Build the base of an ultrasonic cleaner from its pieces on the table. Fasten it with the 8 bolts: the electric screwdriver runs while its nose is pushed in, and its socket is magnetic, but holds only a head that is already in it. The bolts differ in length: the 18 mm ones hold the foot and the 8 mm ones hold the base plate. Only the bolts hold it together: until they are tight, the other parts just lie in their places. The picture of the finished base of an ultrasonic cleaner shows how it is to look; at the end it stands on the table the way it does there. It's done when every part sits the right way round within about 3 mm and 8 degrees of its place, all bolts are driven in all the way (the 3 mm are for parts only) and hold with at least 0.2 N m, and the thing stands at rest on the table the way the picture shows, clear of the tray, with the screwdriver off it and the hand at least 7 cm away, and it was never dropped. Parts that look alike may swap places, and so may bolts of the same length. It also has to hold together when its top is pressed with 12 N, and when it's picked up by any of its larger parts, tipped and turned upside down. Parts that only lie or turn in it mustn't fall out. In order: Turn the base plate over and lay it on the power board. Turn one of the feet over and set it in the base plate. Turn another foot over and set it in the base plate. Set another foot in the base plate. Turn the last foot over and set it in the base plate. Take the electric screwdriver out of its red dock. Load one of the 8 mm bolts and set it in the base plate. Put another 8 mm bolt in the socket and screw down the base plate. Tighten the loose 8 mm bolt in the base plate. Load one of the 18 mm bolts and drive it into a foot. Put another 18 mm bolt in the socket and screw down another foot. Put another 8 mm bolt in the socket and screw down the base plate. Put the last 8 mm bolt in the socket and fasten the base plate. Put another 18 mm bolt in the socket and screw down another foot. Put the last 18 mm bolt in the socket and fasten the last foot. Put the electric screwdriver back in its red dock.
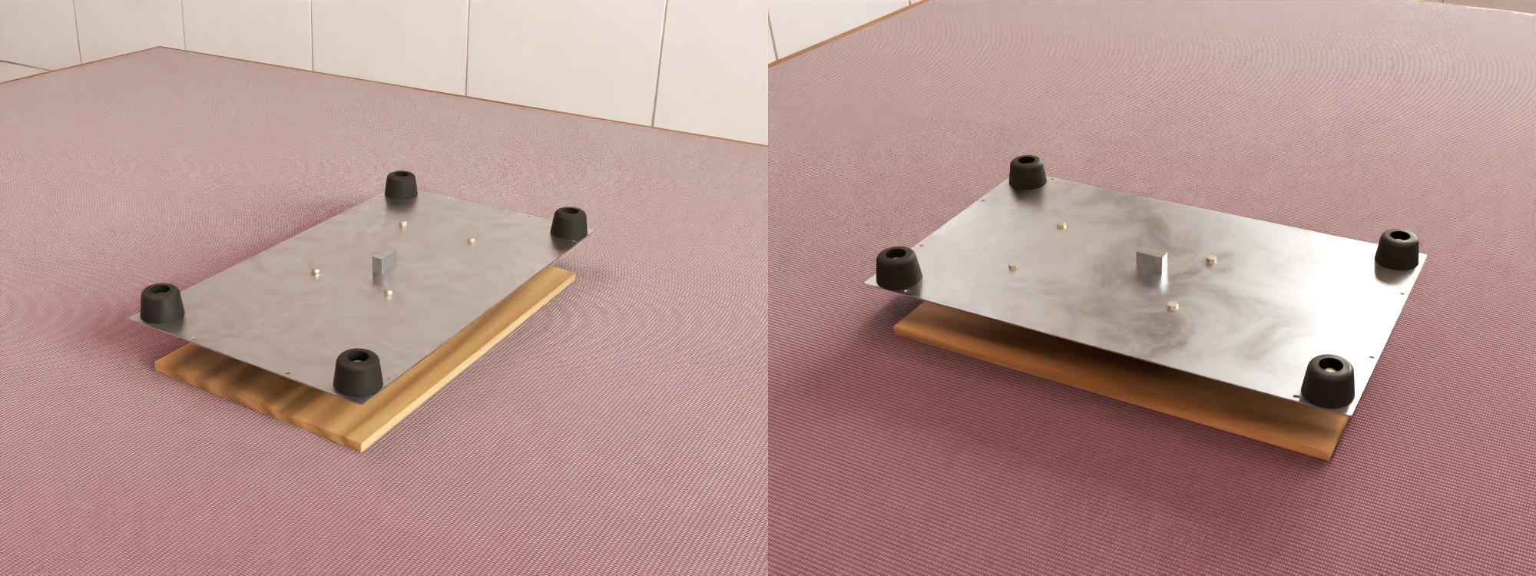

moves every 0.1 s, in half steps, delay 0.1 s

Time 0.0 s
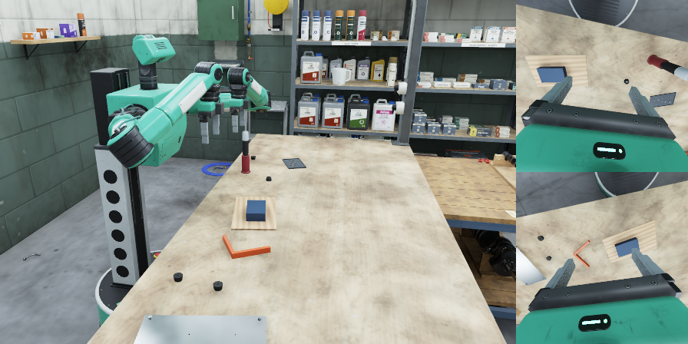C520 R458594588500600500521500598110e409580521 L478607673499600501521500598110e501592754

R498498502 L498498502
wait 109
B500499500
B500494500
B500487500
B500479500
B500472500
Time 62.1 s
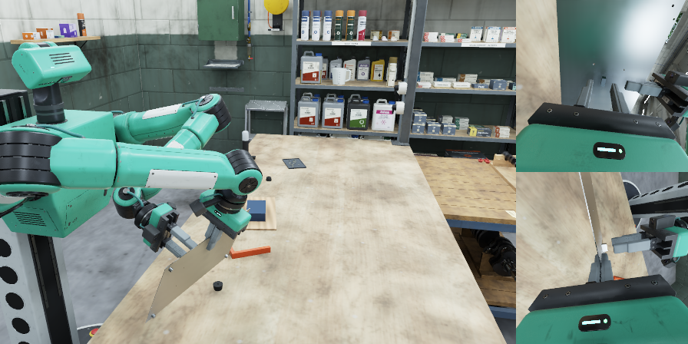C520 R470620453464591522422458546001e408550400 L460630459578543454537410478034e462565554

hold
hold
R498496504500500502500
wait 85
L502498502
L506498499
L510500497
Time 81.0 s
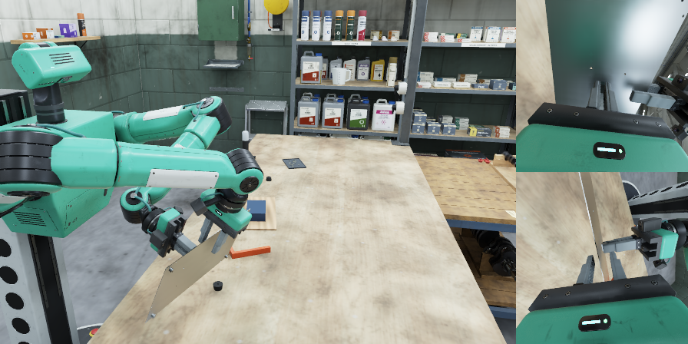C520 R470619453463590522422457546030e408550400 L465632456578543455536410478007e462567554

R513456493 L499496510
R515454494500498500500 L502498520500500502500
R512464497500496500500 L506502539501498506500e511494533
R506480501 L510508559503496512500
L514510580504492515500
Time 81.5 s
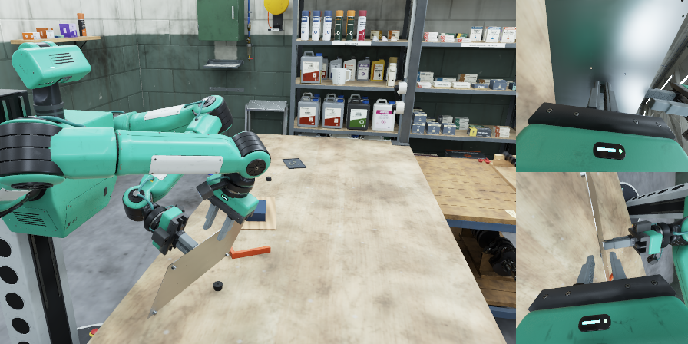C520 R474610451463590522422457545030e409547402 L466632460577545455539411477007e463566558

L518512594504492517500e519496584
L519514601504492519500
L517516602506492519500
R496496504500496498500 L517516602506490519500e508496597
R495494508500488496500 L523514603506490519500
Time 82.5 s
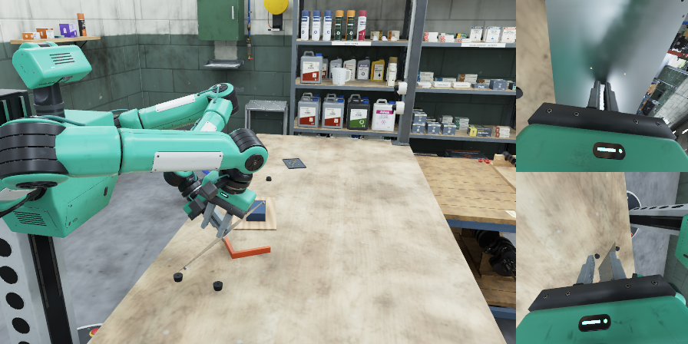C520 R471612455463592516412460526030e410548403 L476642512562573472570432478007e466564610

R475530528505464492500 L517516602506492519500
R475528528505464492500 L517514602506492519500
R477530530507466495500 L519512601506490519500e456502590
R479532528507464495500 L521516601506490519500
R481532528505464492500 L522516599506490519500
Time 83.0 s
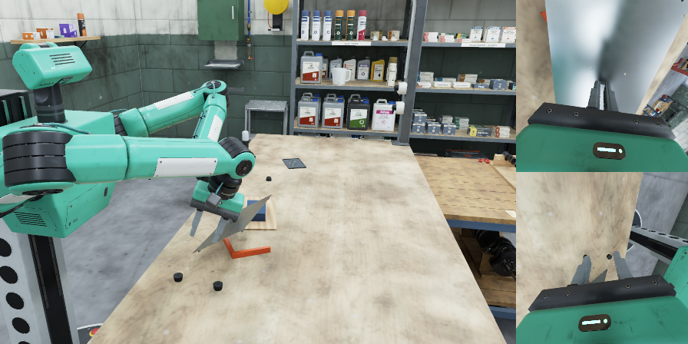C520 R465620462465593509406465494044e411551402 L481647540549585481583448480007e455565637

R481530528505466492500 L518514598506490519500e452508571
R479530528505464492500 L518512600506492519500e450522571
R479528526507464493500 L516510598506492519500e450536569
R479528528507464495500 L514512598506490519500
R479530528505464494500 L514512596506490519500
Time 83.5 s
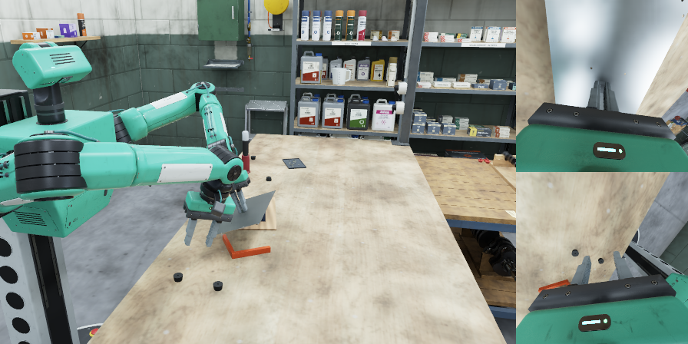C520 R461629470469595502412472461044e414555403 L486652567533594488593466485007e441571658

R481528526505464492500 L512512596506490519500
R481526528507466493500e513508511 L514510596506492519500e462530538
R479526528507466493500 L516508598506492519500
R479528528505464492500 L518512598508490519500
R479530528505464492500 L518514600508490519500
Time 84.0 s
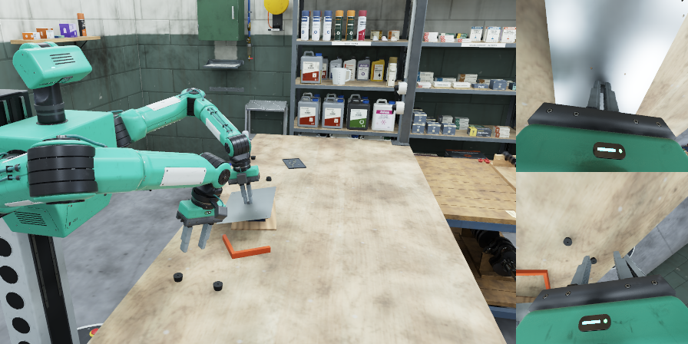C520 R455638478476597497431480431044e418558407 L491657596514599496599486492007e428579671

R479530528507464493500 L515516590506492517500
R479530526507464493500 L510516577505494513500
R481530526505466492500 L508516553505496509500
R481530528505466494500 L505520531503496506500e509498495
R479530530507464495500 L503522512
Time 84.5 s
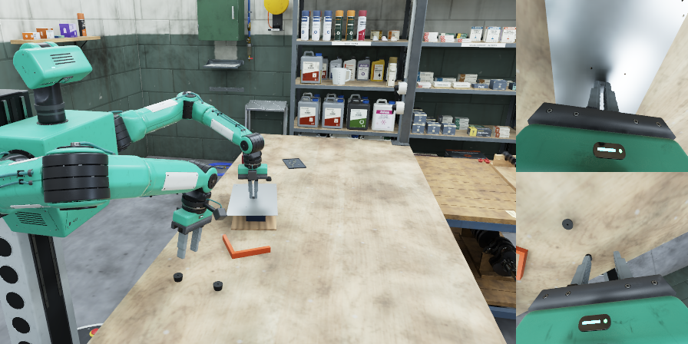C520 R451645485483598495454487412044e422561409 L494662616501600500600499497007e424582674

R479528528507464493500 L502522504
R477528528505464492500 L498516502
R479526528505464492500 L498508500
R479526528507464493500 L498502498
R479526526507464493500
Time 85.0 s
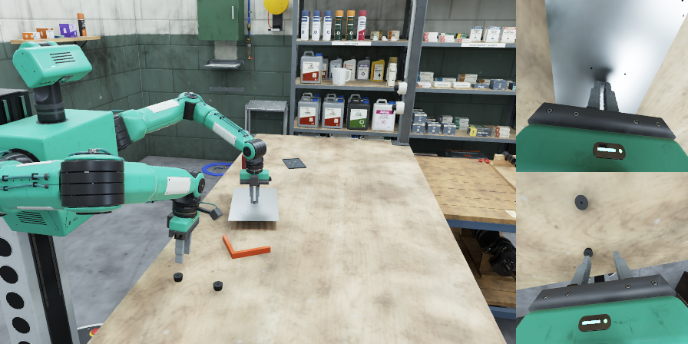C520 R446654493490599495485493401044e426565413 L495668618500600501600500498007e426583673

R481526526507466493500 L498494498
R481526528505466492500
R481528528505466492500e516514522
R483530524505470494500
R488532519504476496500
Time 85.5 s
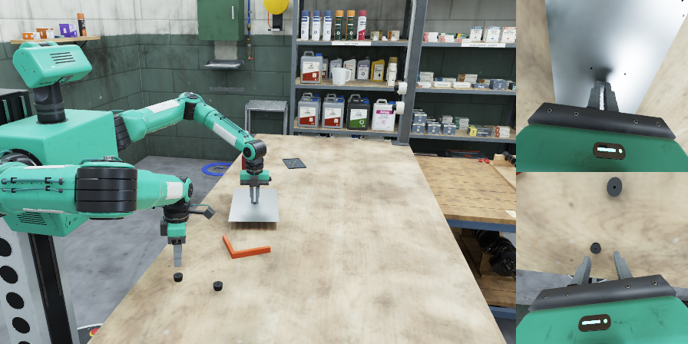C520 R441661501498600498518499402044e430570418 L495669618500600501600500498007e426583673

R490534515504484496500
R493528507502492498500
R496520502
R498510500
R498504500
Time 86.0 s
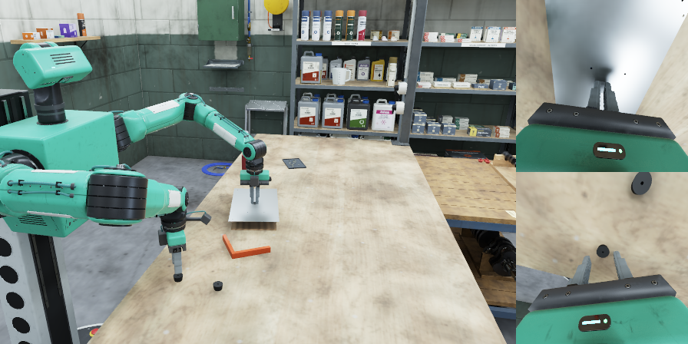C520 R439670505500600500531500405044e433576421 L495669618500600501600500498007e426583673

hold
hold
hold
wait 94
L498494498500500500523
hold
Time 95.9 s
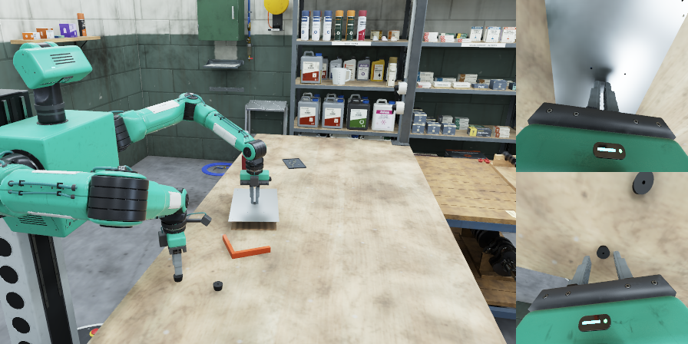C520 R440670505500600500530500405044e433576421 L495669618500600501600500498009e426583673

R498498498
hold
hold
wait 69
R498508498
R498520498
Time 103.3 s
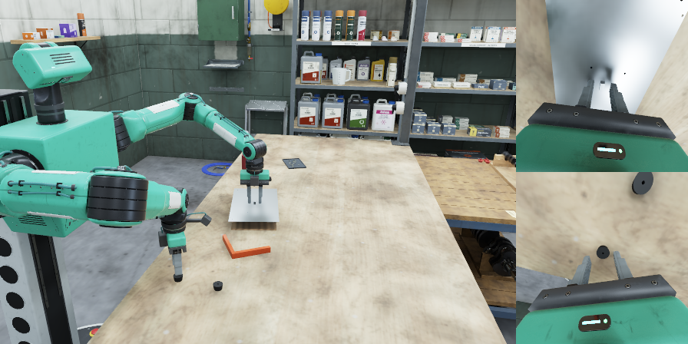C520 R440670505500600500530500405044e433576421 L495668618500600501600500498030e426583673

R498528498
R498530496
R498524496
R498512496
R498504498
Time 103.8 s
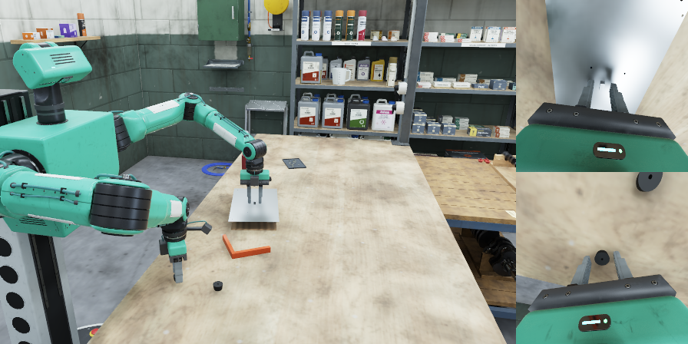C520 R440677504500600500530500405044e434580421 L495668618500600501600500498030e426583673

hold
hold
R498498500500500498460
R498498500500500498460
R498498498500500500462
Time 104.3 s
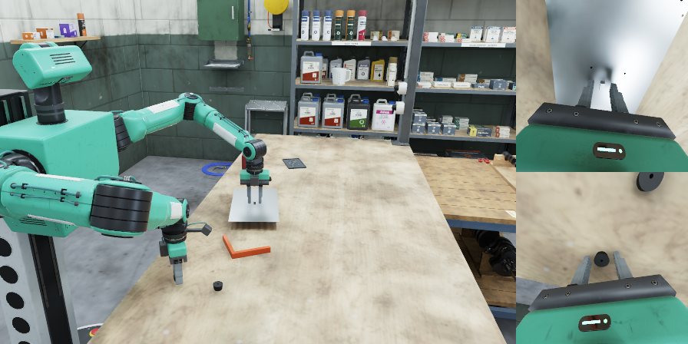C520 R440677504500600500530500405038e434581421 L495668618500600501600500498030e426583673

hold
hold
hold
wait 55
R498496500 L496494500
R498490500e502490504 L496486502
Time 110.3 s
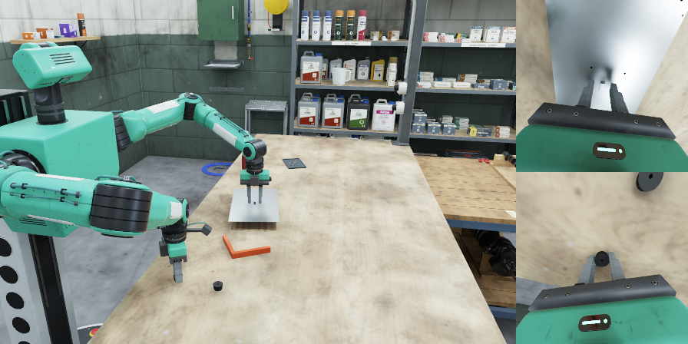C520 R440677504500600500530500405027e434581421 L495668618500600501600500498030e426583673

R500480500 L498476500
R502470502504500500500 L496466496498498500500
R508466501510500501500 L496464483494494499500
R518460500516500502500 L499464470490490497500
R528464499524500503500 L503468452485486494500
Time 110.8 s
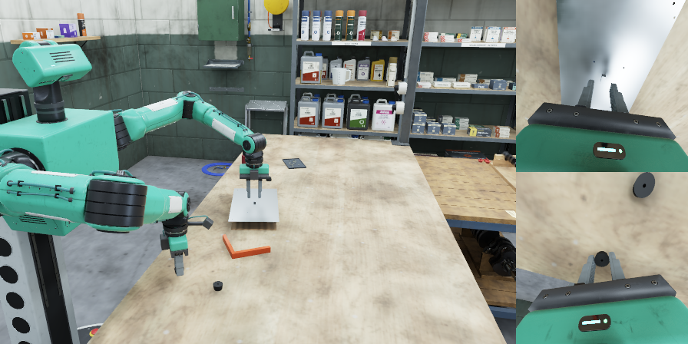C520 R441671505499600505531505405027e432577419 L495661616501600498600499501030e424582674

R536468498530500503500 L505474438479482494515
R541472496534500506500 L504478428473478493500
R545472497536500506500 L504482424473478491500
R547474497538500504500 L506486426471478491500e507498495
R547474495538500504500 L508486428471480489500
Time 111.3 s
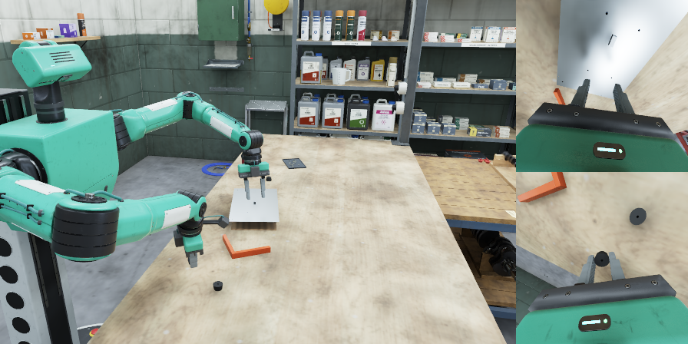C520 R453663504495594533530533410027e424582405 L497656598510597477598495520045e424582673

R543472494536500504500e471542467 L506484428471480487500
R540468498536502504500 L502482426471482487500
R540468498536502504500 L500480424469484485500
R545466497538500504500 L498478419470486483500e509500495
R545468497538500504500 L497476417470490481500
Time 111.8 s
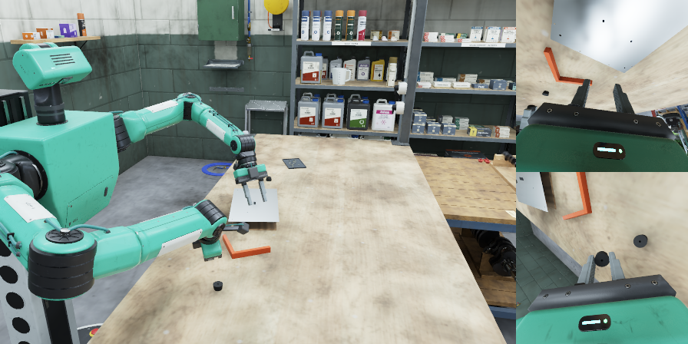C520 R465655504491578562527562427027e416594396 L498652579527585456592491539045e425583673

R545468495536500504500 L499474413470494481500
R545468493536502504500 L499474413470498481500
R545468493536502504500 L501474412468502481500
R543468492536500506500 L502476410468506481500
R545466495538500506500 L500478407470508481500
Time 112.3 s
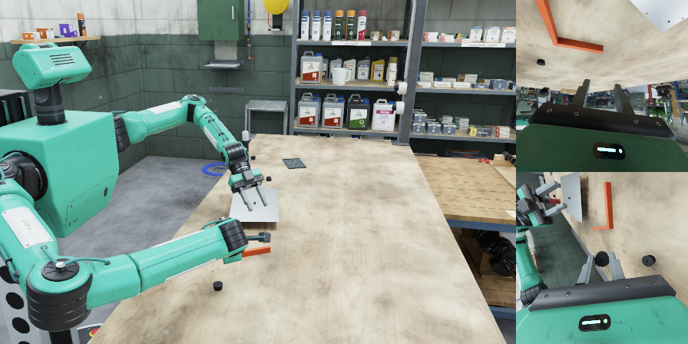C520 R477646502489552584524584451027e413608395 L499645555542564435589487545045e430585670

R545466495538500504500 L497476411470512483500
R545466495536500504500 L495474417470516483500
R545466493536500504500 L494472423469518485500
R545468493536502504500 L496472427471518487500
R543470491534502504500 L497476429473520487500
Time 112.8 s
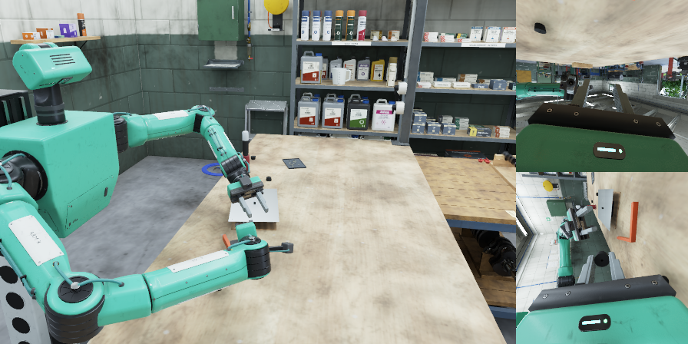C520 R492637501487518598519597485027e416623403 L499638531538535414592485535045e441596661

R537470492532500503500 L495482429473522487500
R527476493524500503500 L493482433471522489500
R517484496516500502500 L491482437473522493500
R506490497508500501500 L491482437477522493500
L495482437479518494500
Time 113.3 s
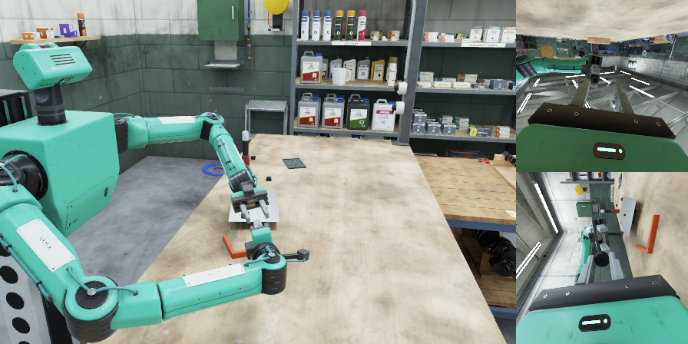C520 R499632499487499599517598504027e419628410 L498634515523511403596484521045e449599651

L498488443484514496500
R498498500 L502492448490508497500
L503496454
L500498462498500500500
L501498472
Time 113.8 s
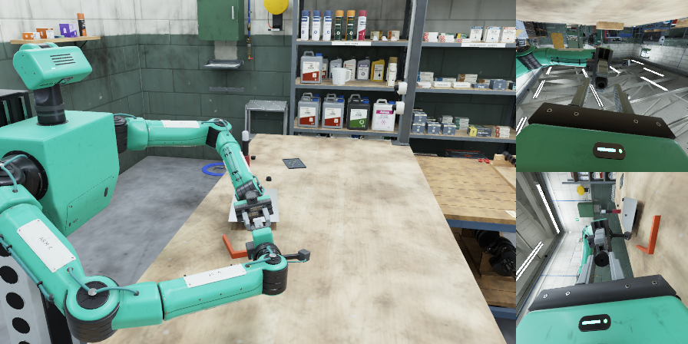C520 R499632499487498599517599504027e419628410 L499632500514501401598483514045e458603638

L498500482
L499498490
hold
hold
L498498502500500500460
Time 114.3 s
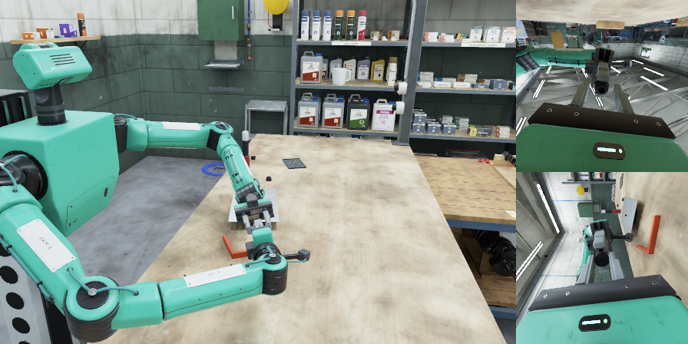C520 R499632499487498599517599504027e419628410 L499632497515500401598483514045e459605635

L498498502500500500460
L496498500500500500460
L498498500
hold
hold
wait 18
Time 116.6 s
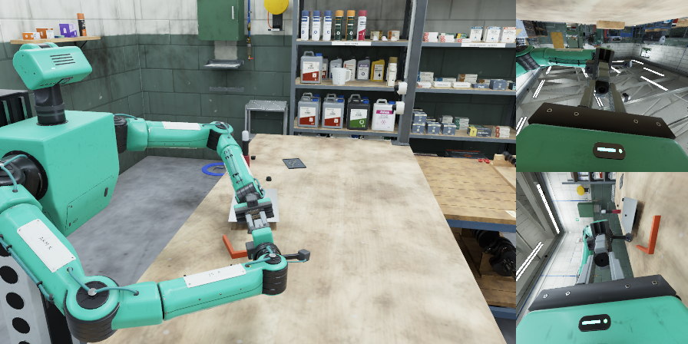C520 R499632499487498599517599504027e419628410 L499632497514500401598483514026e459605635

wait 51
R496498500502500500519
hold
R498498500500500500500
hold
R498498498 L498498502
R497498492 L495496508
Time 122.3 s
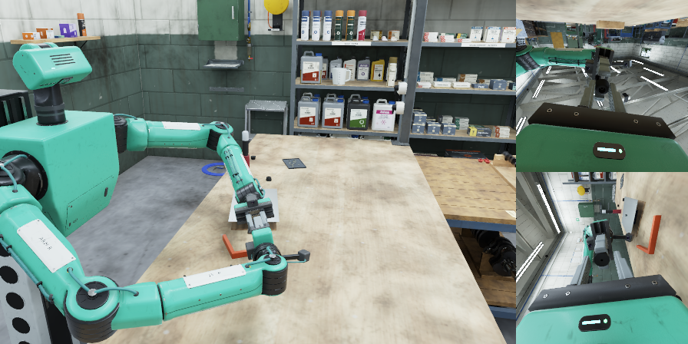C520 R499632499487498599516599504046e419628410 L499632497515500401598483514026e459605635

R498498484e500490498 L492498515502502498500
R498500478496500500500 L491502527504504496500
R497504476492498497500 L488506537509508495500
R490512477486498497500 L485512545515512492500
R486516484479498494500 L485512549522516486500
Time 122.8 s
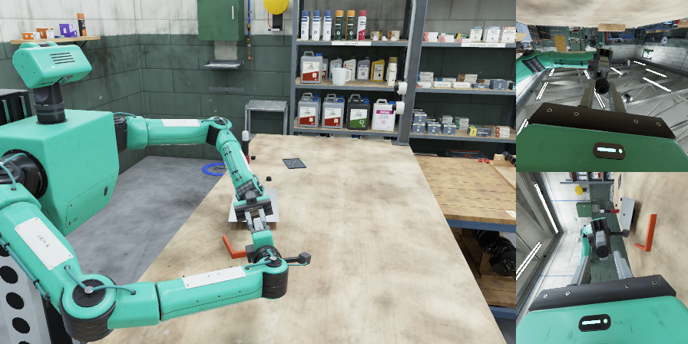C520 R499632494487501599517599502046e418626408 L498633503512503401597481511026e458599638

R478520496471496491500 L481514550526518485500
R474526503467494490503 L479516550526520483500
R473528505465496490500 L481518550526522483500
R475530505465496490495 L483518550528522483500e494434495
R475526505465494490500 L483516548530522483500e490448499
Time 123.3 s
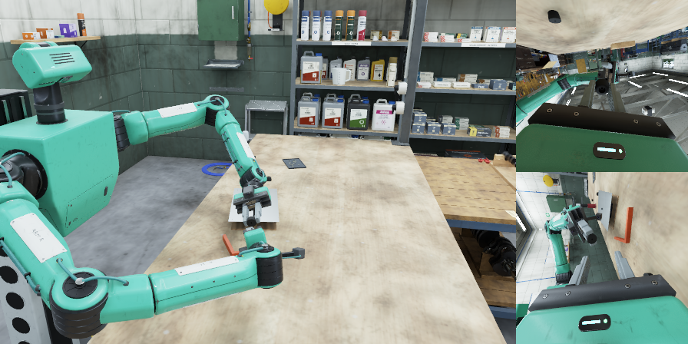C520 R494639493484527595525594477049e417619403 L493637516497524403594467489026e456579641

R475526505465494490500 L483516548528520483500e490460503
R474526503463496492500 L483518550528520483500e489468505
R474522501463496490500 L480518552528522483500e489472507
R474524501465494490500 L479520550528522483500e489478507
R474524501465494490500 L479518550526520483500e489480507
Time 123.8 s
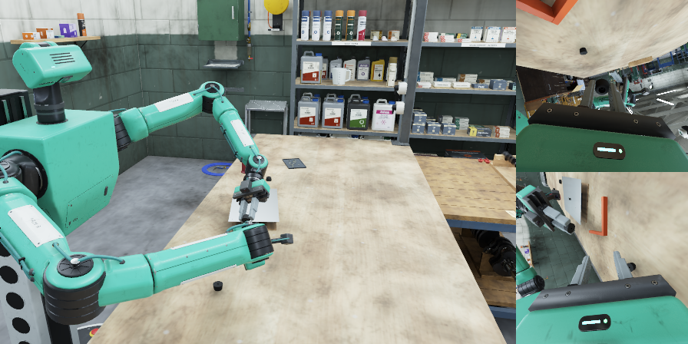C520 R487647494484558580534579449044e418608400 L489642530485549414583459462026e452568644

R474526499465496490500 L480520552526520483500e489482509
R474526499465496490500 L482520554528522483500e489488511
R474524499465494490500 L484520557528520483500e489494511
R474522501465494492500 L486520557528520483500e487496513
R474522501465496492500 L486520555528520483500e489500513
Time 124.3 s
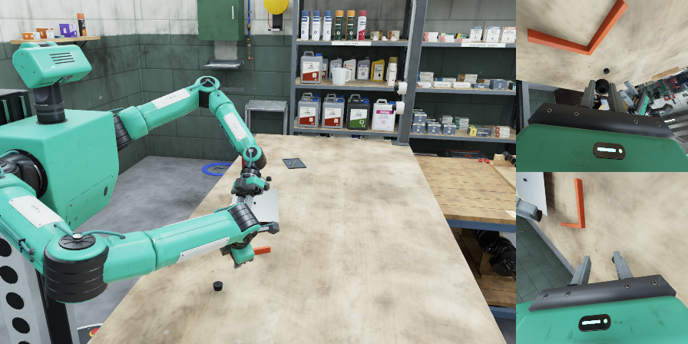C520 R481654494488582556543556429044e420597400 L484648544480571433567460438026e448564648

R476522499465496490500 L484518553526522483500e490504515
R476520497465494490500 L482514552526522483500e490506517
R476520497465494490500 L484512555528520483500e488508519
R476520497465496490500 L486512555528520483500e488514517
R476520499467496490500 L488514553526520483500e490520519
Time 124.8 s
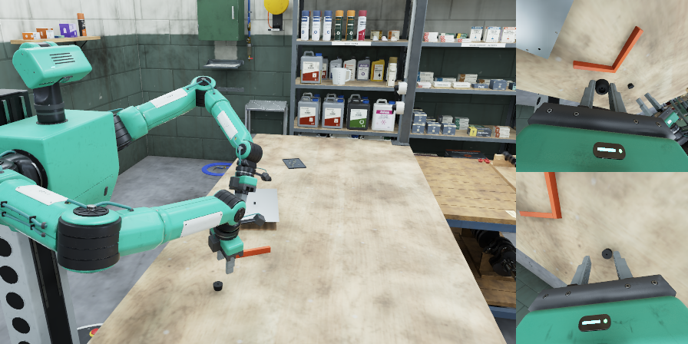C520 R475660494493596526550526418044e425587406 L480653559482588457547469417026e443564654

R478522500471496493500 L486514553526520483500e490524521
R484524498475496493500 L486514555528520483500e490526521
R488528499482498496500 L486516555528520483500e488530519
R492526499490498497500 L489516551526520483500e490530517
R494520497 L491514543524518484500e493528513
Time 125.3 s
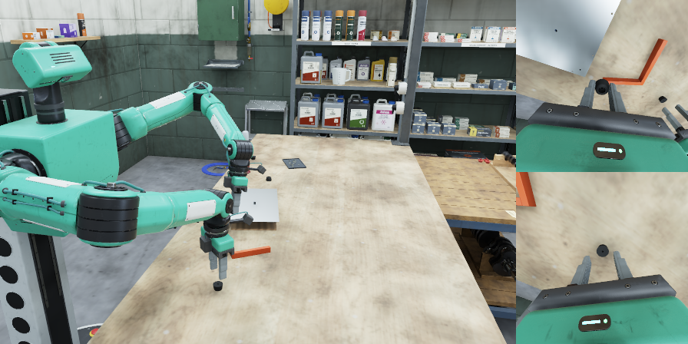C520 R470667494500600502554502416044e430581415 L477657575492598482526485405026e439571660

R496512500 L492516535519514488500e497526508
L491524525515510492500e499528506
L492526515509506495500
L495528508
L498524502
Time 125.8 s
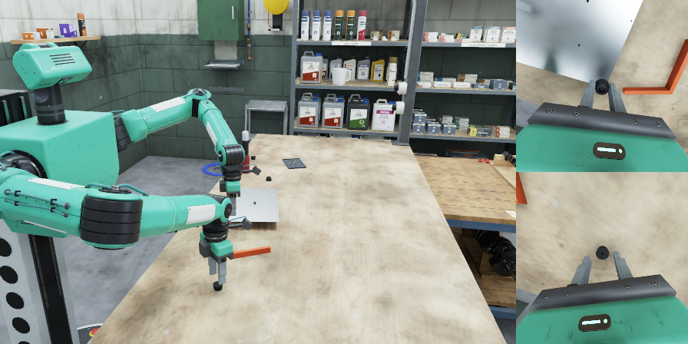C520 R470671494500600500554500416044e431583415 L476663583500600499514499401026e437578663

L498516500
L498508500500500498500
hold
hold
hold
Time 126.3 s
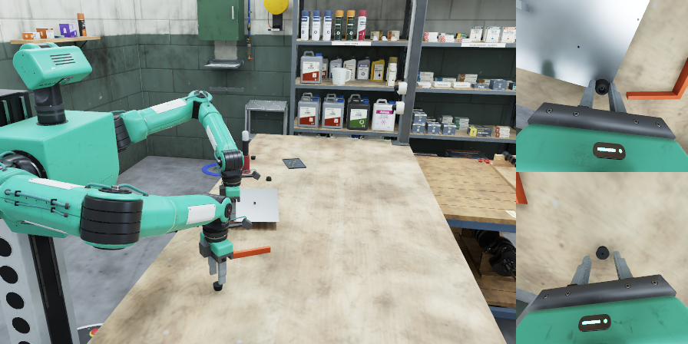C520 R470670494500600500554500416044e431583415 L475668584501600499513499401026e438579663

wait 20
L498498498502500500500
hold
L496498496504500500500
hold
hold
